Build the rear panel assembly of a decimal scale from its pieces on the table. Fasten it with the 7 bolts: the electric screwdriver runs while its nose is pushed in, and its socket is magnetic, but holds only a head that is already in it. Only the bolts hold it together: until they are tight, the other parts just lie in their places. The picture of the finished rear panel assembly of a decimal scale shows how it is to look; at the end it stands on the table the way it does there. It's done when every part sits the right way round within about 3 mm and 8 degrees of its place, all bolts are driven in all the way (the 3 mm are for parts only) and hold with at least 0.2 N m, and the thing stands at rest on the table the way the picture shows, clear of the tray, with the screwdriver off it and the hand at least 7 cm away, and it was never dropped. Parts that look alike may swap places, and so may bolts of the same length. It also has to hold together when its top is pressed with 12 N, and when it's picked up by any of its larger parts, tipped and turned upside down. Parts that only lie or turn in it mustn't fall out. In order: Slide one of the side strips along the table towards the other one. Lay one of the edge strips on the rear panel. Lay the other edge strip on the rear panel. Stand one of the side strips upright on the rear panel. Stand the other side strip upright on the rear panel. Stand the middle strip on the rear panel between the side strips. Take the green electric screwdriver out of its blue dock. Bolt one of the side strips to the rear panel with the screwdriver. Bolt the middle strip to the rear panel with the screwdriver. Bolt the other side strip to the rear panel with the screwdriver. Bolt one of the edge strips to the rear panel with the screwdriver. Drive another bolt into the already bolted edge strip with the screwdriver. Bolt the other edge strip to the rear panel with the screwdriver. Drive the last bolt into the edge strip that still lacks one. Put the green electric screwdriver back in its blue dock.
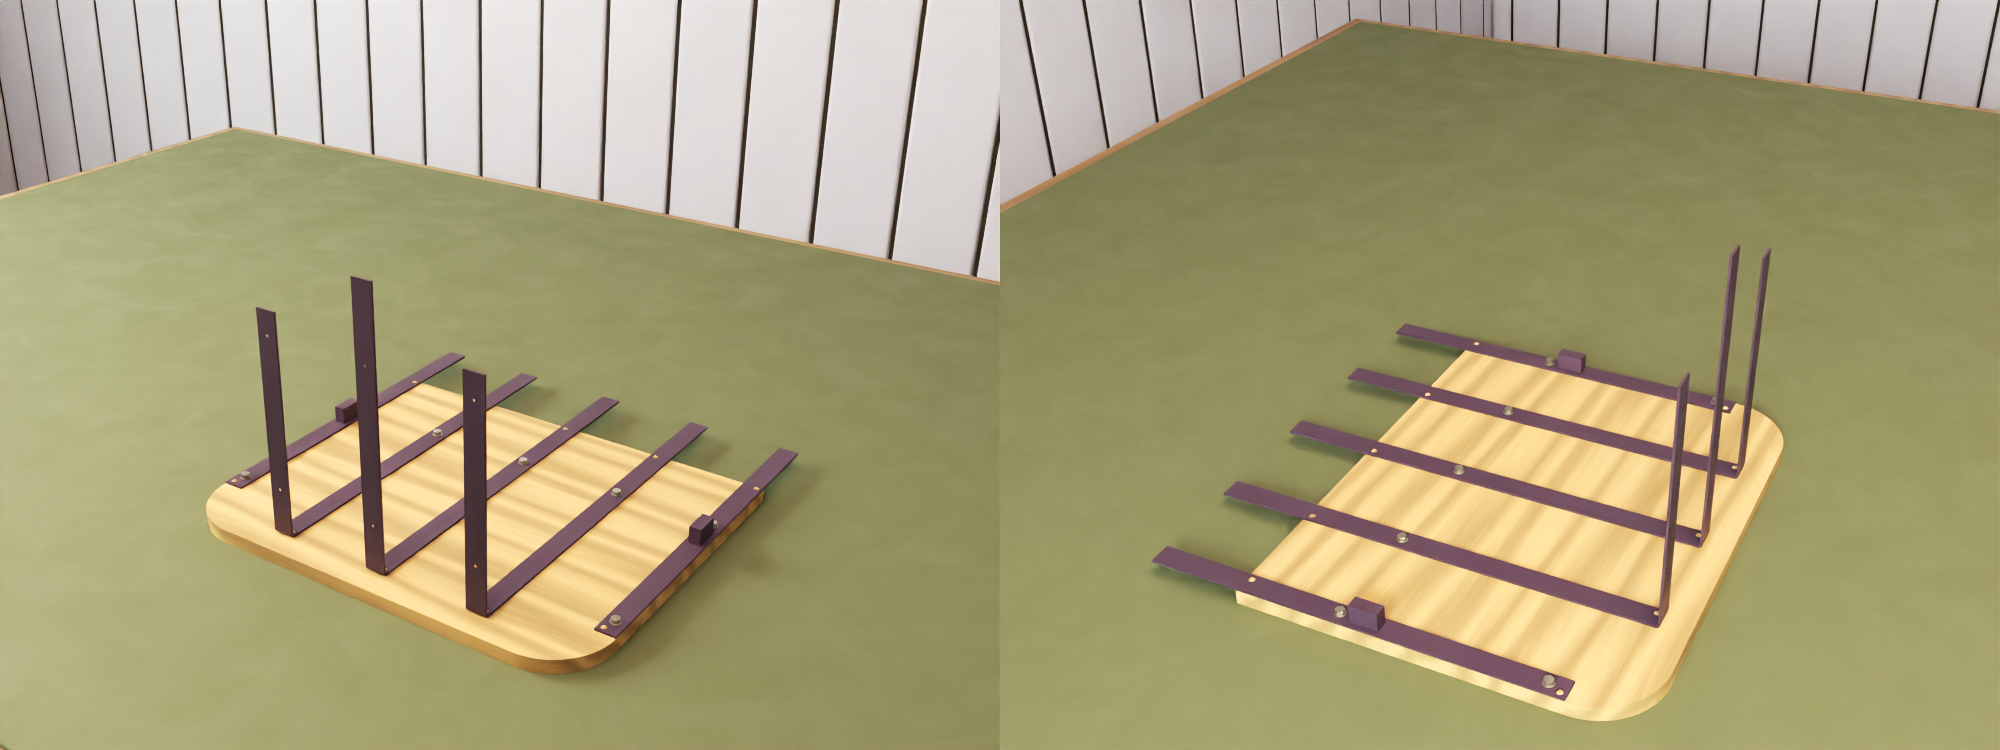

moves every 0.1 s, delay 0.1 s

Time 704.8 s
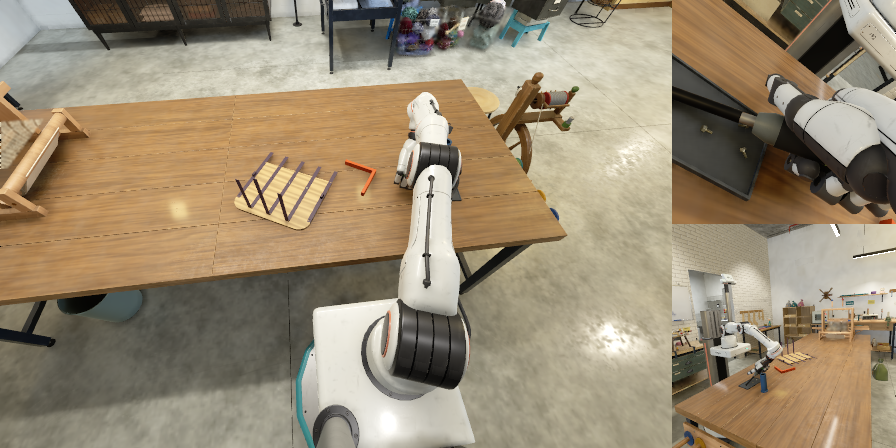C558 R571703411490599494493494400000t592636612i531558605m508555582r483558580l459564574e553611352

hold
hold
hold
hold
hold
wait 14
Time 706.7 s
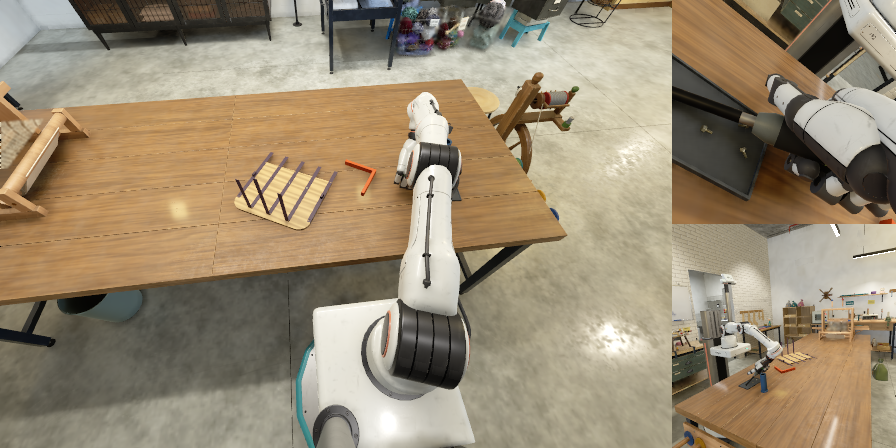C558 R571703411490599494493494400000t592636612i531558605m508555582r483558580l459564574e553611352

hold
hold
hold
hold
hold
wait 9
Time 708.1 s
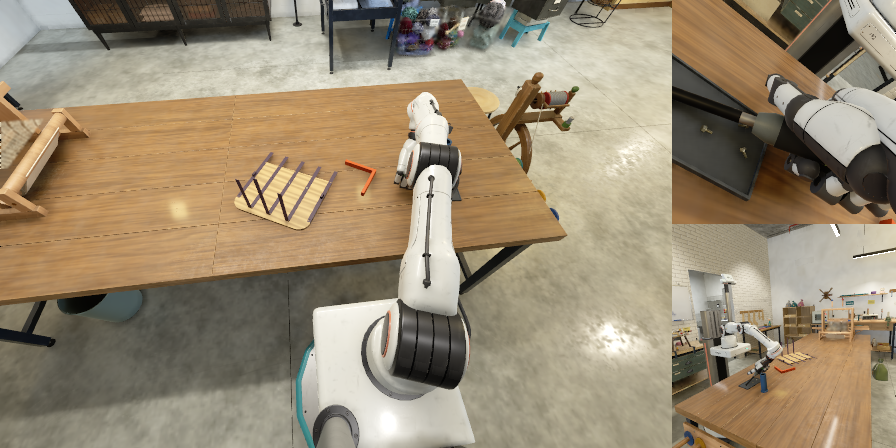C558 R571703411490599494493494400000t592636612i531558605m508555582r483558580l459564574e553611352

hold
hold
hold
hold
hold
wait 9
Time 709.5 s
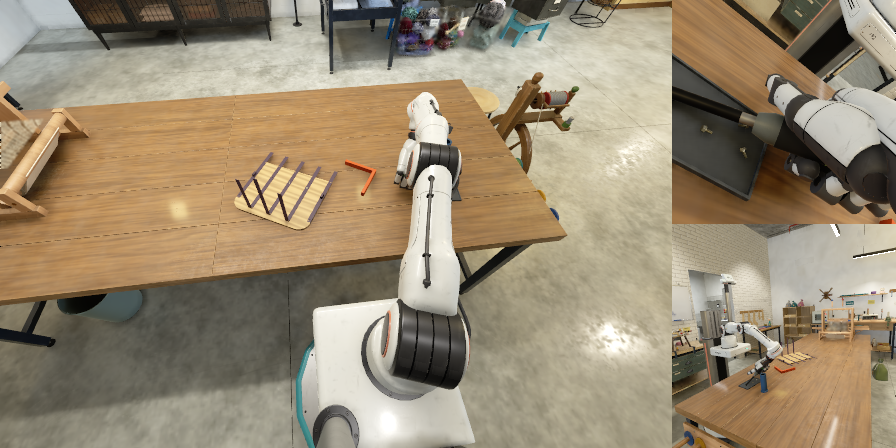C558 R571703411490599494493494400000t592636612i531558605m508555582r483558580l459564574e553611352

hold
hold
hold
hold
hold
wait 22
